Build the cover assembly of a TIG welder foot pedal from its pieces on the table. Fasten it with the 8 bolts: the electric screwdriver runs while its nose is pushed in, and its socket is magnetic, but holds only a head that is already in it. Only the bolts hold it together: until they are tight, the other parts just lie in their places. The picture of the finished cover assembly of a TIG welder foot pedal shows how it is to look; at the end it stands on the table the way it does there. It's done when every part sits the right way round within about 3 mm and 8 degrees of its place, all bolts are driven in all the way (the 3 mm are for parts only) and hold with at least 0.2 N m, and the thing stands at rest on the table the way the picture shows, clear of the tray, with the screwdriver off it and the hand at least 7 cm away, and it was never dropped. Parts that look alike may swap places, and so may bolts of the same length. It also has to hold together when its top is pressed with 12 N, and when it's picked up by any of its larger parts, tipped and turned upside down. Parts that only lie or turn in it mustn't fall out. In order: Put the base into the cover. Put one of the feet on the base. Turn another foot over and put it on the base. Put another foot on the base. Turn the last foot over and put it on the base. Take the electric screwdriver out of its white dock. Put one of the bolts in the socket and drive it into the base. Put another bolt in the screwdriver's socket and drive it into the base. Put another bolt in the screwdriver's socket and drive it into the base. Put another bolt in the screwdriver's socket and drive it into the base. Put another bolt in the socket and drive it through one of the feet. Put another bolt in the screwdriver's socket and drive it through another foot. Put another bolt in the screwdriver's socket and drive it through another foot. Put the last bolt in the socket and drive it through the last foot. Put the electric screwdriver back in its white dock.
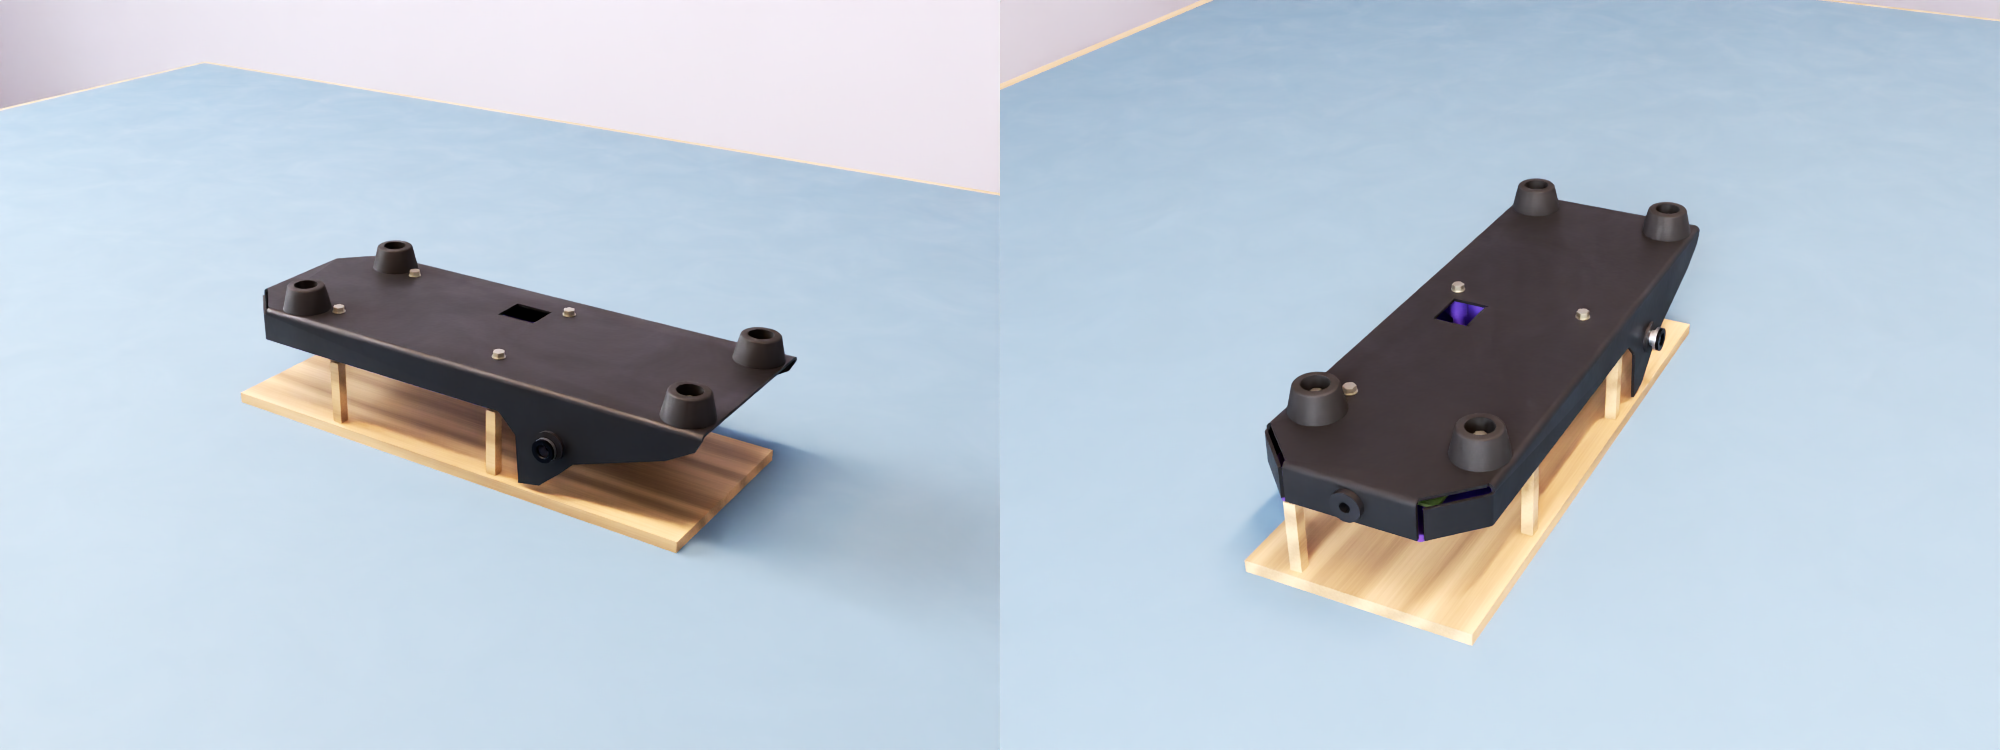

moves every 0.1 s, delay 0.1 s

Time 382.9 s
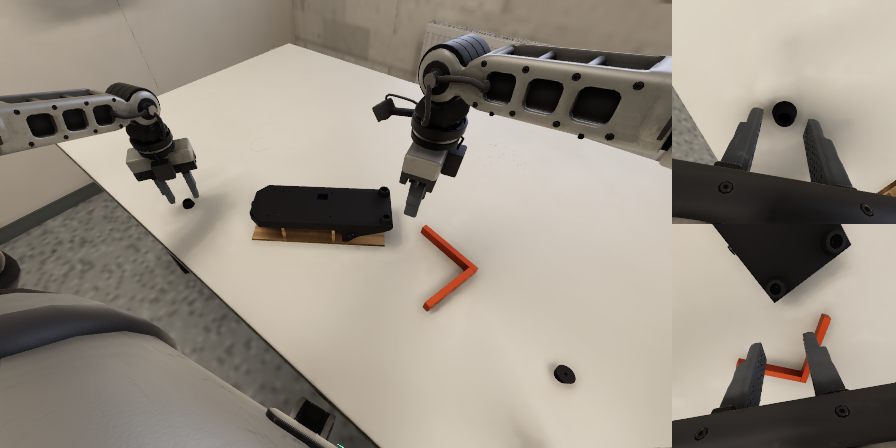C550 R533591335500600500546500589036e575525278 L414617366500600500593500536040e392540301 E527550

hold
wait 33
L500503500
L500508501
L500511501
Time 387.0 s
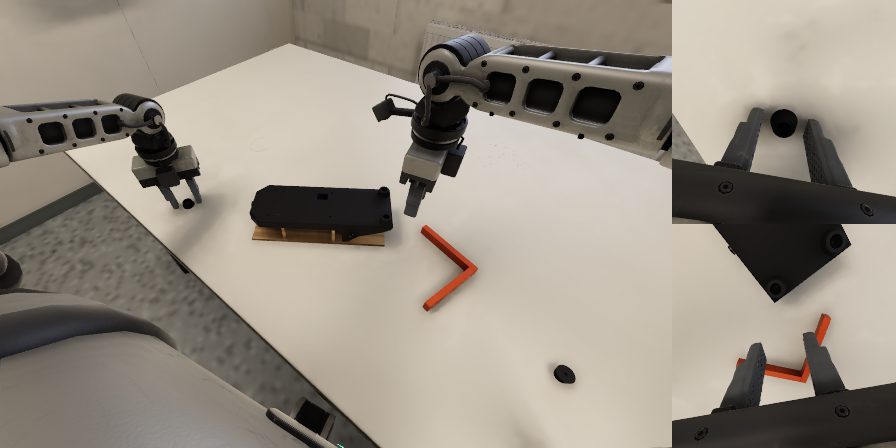C550 R533591335500600500546500589036e575525278 L414622366500600500593500536040e393542302 E527550

L501500500500500500460
L500500500
hold
hold
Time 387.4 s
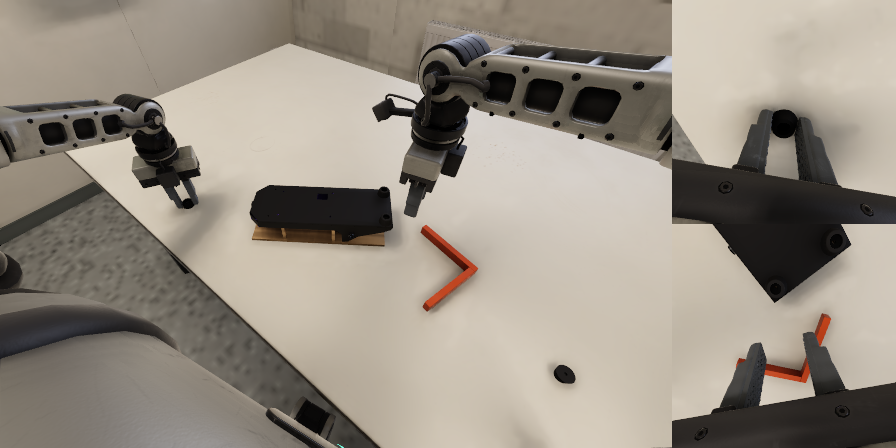C550 R533591335500600500546500589036e575525278 L414622366500600500593500536023e393542302 E527550

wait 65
R503501496 L500495500
R510504489 L501487499500502500500
R518507480500500500504 L505478498500509500500
R525509472 L514473494500519500500
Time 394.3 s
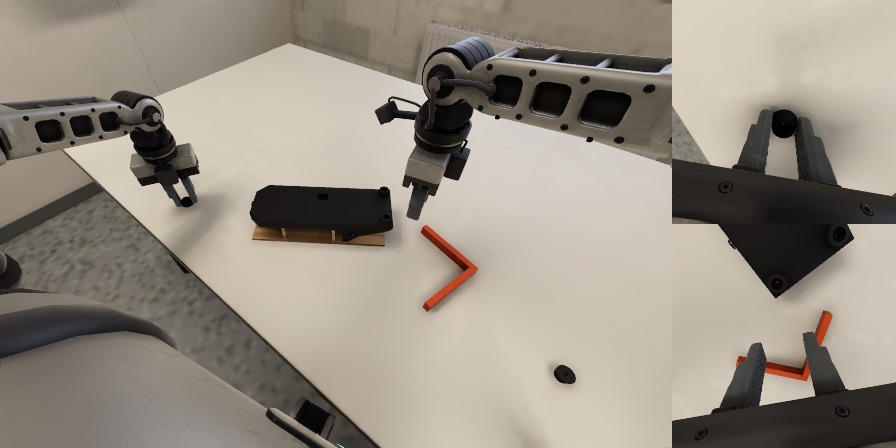C550 R537593331500600500546500589040e581524275 L415617366500600500595500531023e392540301 E527550

R530510466 L525472489500526500500
R532510464 L534473485500530500500
R533510462 L540476483500532500500
R532509462 L543478482500532500500
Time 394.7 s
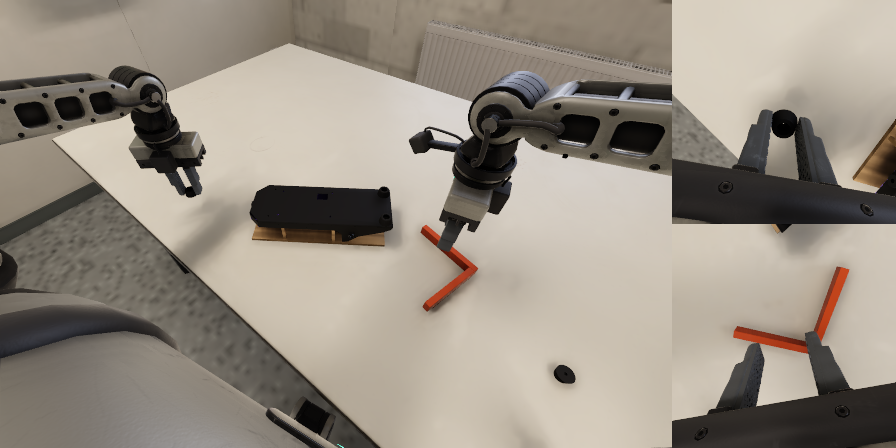C550 R549596318500600500545500589040e598524264 L426607361500600500600500495023e391536300 E527550

R533508462 L545482480499532500500
R533509463 L547485480499533499500
R533510464 L547489480499533499500e512507514
R533510464 L545491481500532500500
